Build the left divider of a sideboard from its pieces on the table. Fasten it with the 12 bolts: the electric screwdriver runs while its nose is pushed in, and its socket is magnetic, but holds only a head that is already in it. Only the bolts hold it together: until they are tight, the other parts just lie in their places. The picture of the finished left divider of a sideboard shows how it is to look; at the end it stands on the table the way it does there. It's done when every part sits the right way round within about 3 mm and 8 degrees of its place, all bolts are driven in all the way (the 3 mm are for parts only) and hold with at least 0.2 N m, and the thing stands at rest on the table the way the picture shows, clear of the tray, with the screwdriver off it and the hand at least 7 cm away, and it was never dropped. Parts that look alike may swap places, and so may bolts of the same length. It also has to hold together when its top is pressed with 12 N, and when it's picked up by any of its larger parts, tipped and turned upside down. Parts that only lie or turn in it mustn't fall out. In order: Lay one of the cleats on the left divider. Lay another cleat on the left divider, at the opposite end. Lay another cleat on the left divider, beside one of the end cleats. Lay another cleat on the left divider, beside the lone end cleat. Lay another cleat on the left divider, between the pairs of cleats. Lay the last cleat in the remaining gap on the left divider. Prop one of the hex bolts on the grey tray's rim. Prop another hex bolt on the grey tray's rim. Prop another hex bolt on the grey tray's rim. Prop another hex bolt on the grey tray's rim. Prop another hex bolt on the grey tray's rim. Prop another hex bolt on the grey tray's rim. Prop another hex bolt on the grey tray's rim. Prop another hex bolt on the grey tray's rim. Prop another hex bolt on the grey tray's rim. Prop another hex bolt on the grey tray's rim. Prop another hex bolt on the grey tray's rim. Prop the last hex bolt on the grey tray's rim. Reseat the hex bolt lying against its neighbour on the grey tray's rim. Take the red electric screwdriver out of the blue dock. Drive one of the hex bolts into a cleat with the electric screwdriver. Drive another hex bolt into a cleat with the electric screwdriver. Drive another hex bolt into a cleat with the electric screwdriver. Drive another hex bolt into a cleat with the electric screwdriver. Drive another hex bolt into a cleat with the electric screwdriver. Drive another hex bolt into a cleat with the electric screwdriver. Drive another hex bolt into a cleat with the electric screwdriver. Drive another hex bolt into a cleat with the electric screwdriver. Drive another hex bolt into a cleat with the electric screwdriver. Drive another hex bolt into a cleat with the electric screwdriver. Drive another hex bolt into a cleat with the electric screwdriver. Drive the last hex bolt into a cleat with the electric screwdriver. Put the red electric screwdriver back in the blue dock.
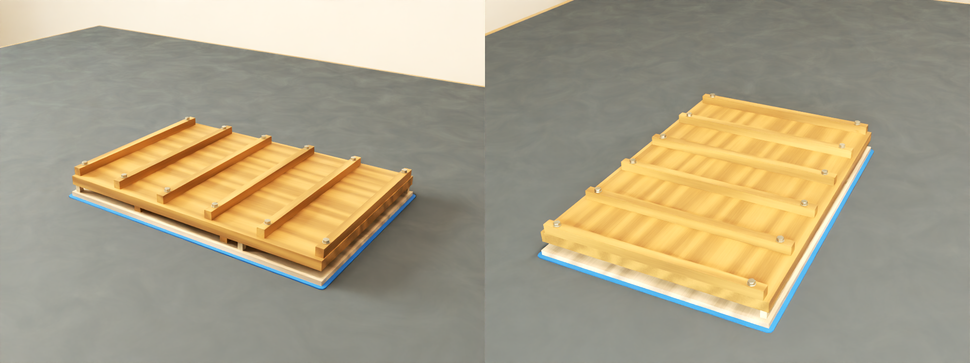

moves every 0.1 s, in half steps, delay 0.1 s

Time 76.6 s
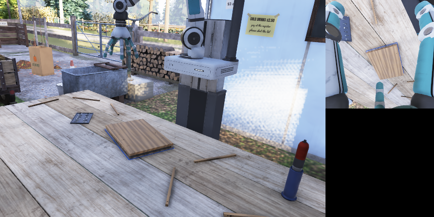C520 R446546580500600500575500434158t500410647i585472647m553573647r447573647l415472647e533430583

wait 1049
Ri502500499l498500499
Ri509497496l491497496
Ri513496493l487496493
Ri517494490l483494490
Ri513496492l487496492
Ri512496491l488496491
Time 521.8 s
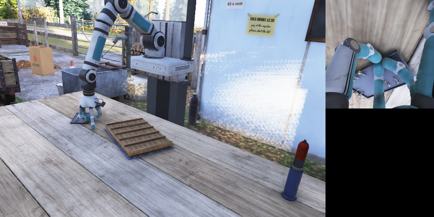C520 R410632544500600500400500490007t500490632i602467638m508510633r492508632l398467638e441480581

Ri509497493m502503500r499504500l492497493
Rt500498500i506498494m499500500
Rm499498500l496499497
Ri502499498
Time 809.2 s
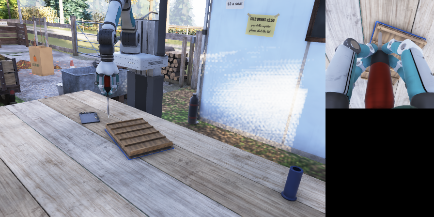C520 R440583522499600499600501492021t500481646i518494646m511515645r489514645l483494646e444466609

Rt499524485r519474476
Rt499523484m484479483
Rt499523484l530508478
Rt499523484i469508476
Rt499523485i468509476
Rt499524485l531508478
Rt499524485
Rt499524485
Rt499524485
R501502504t499523484
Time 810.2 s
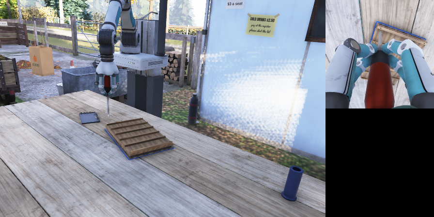C520 R440583522499600500600501492021t500481646i518494646m511515645r489514645l483494646e444466608

R501512504t499523484l530508478
R501516504t499523484i469509476
R499512503t499523485
R499508503t499524485i468509476
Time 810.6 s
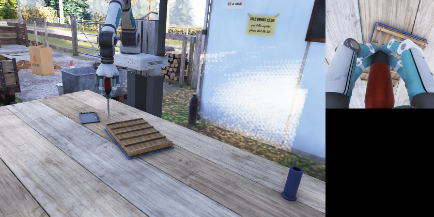C520 R440586522499600500600501492021t500481645i518494646m511515645r489514645l483494646e444467607

R499504504t499524485
R499502504t499524485r520474476
R501502504t499524484
Rt499523484
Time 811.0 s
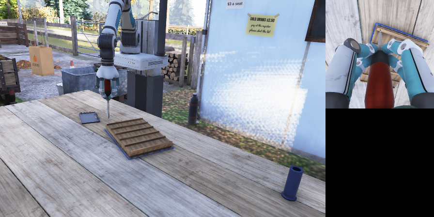C520 R440588522499600500600501492021t500481646i518494646m511515645r489514645l483494646e444468607

Rt499523485r519474476
Rt499523485i469509476
Rt499523484i468509476
Rt499523484
Rt499524484
Rt499524484m483479482
Rt499524484
Rt499524484
Rt499524484l531509478
Rt499524484
Rt499524484
Rt499523484
Rt499523484
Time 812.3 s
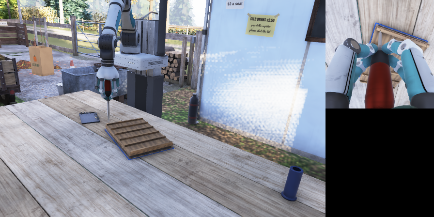C520 R440589522499600500600501492021t500481645i518494646m511515645r489514645l483494646e444468607

Rt499523484
Rt499524484
R499500503t499523484
R499504503t499523484
R499508503t499523484
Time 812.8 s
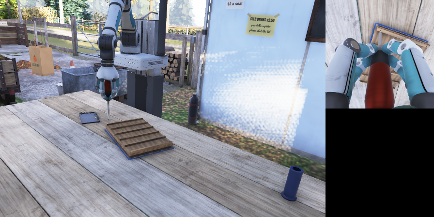C520 R440589522499600500600501492021t500481645i518494646m511515645r489514645l483494646e444468606

R499510503t499523484
R499510503t499523484r520474475
R499510504t499523484
R499506504t499523484m483478482
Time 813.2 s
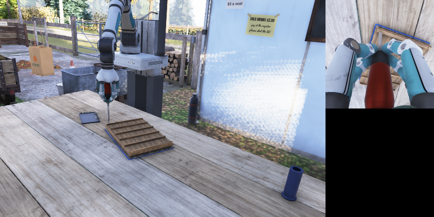C520 R440592522499600500600501492021t500481645i518494646m511515645r490514645l483494646e444469605

Rt499523484
Rt499523484
Rt499523484l530508478
Rt499523484
Rt499523484
R501498502t499523484
R501500502t499523484
R501502502t499523484
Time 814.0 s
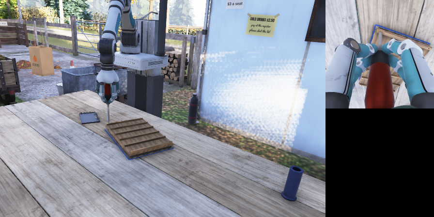C520 R440593522499600500600501492021t500481645i518494646m511515645r490514645l483494646e444470605

R501504502t499523484
R501506504t499523484
R499508504t499523484
Rt499523484
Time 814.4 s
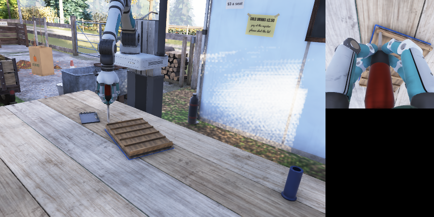C520 R440594522499600500600501492021t500481645i518494645m511515645r490514645l483494646e444470604

R499506503t499523485i468510476r519474476
R499506503t499523485
R499506503t499523485
R501506502t499523485
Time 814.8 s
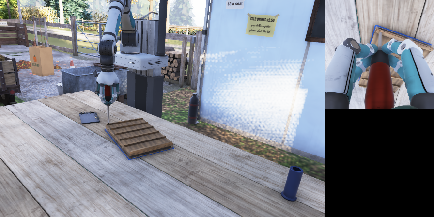C520 R440595522499600500600501492021t500481645i518494645m511515645r490514645l483494646e444471604

Rt499523485
R499506504t499523485
R499508504t499523485
Rt499523485
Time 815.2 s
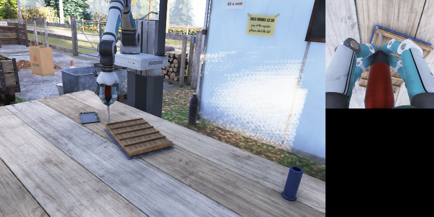C520 R440595522499600500600501492021t500481645i518494645m511515645r490514645l483494646e444471604

Rt499523485
Rt499523485
Rt499523485
R499508504t499523485
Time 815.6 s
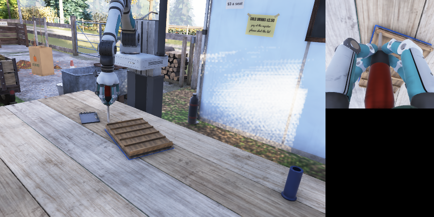C520 R440595522499600500600501492021t500481645i518494645m511515645r490514645l483494646e444471603

Rt499523485
Rt499523485
R501508504t499523485
Rt499523485
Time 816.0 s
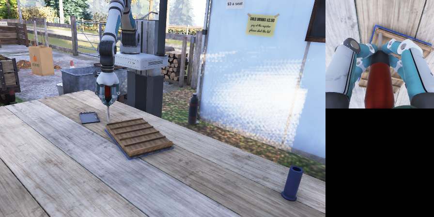C520 R440596522499600500600501492021t500481645i518494645m511515645r490514645l483494646e444471603

Rt499523485
R499508504t499523485
Rt499523485
Rt499523485i468510475
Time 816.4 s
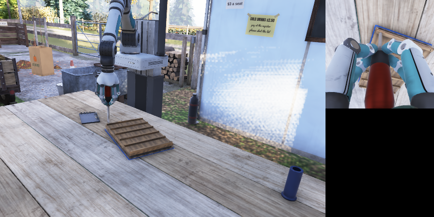C520 R440596522499600500600501492021t500481645i518494645m511515645r490514645l483494646e444471603

R499508504t499523485
Rt499523485
R499508504t499523485
Rt499523485
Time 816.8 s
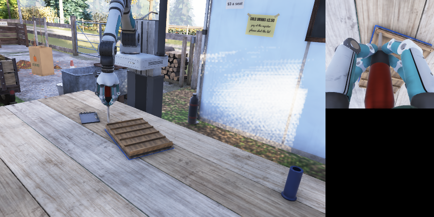C520 R440596522499600500600501492021t500481645i518494645m511515645r490514645l483494646e444471603

R499508504t499523485
Rt499523485
R499510504t499523485
Rt499523485
